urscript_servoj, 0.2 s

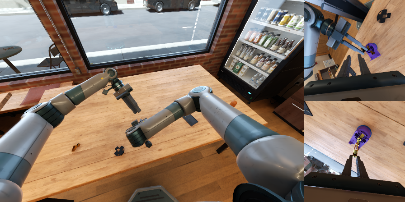R joints 70 10 -111 117 19 -101 89, 549 18 146, 72 -3 -69, -29 90 -34, 16. L joints 66 23 -69 75 -70 92 14, 574 26 236, -50 -50 -71, 37 61 -70, 28. Torso joints 812. Base. Camera 137 -9 778, 68 -9 -73, -13 -99 0
servoj([1.2154, 0.1755, -1.9377, 2.0507, 0.3362, -1.7575, 1.5477]) # right
rq_move(223) # right
servoj([1.1438, 0.4048, -1.1975, 1.3112, -1.2172, 1.5992, 0.2475]) # left
rq_move(199) # left
set_torso([0.812])
set_base([0.000, 0.000, 0.0000])

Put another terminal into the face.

servoj([1.1076, 0.2287, -1.8284, 2.0203, 0.2549, -1.7359, 1.7851]) # right
rq_move(255) # right
servoj([1.1433, 0.4044, -1.1978, 1.3100, -1.2173, 1.5994, 0.2465]) # left
set_base([0.000, 0.000, 0.0001])
